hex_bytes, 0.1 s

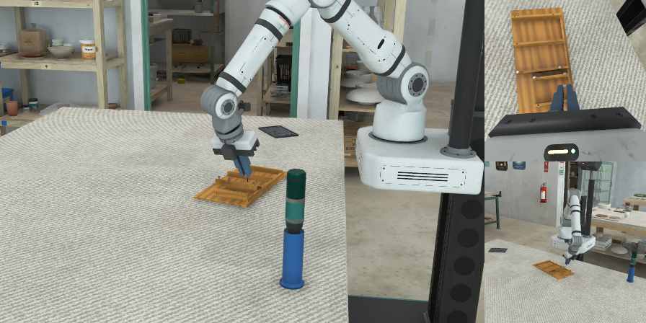R 15 493 1508, 30 88 37, 88 -10 -46, 6. Base. Camera 1335, 0 30 95, 100 -1 0

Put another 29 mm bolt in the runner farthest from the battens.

78281C7E784183A7F7FFF800800800
